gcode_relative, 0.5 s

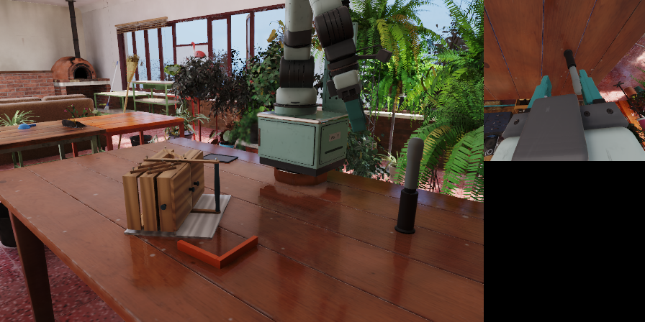R 262 330 1034, -19 26 -95, -92 -39 8, 57. Camera 1039 683 1165, -70 -66 -27, -68 73 -1

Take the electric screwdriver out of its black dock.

G91 G1 X-60.8 Y78.3 Z11.1 A-11.2 B-7.8 C4.9 S58.0
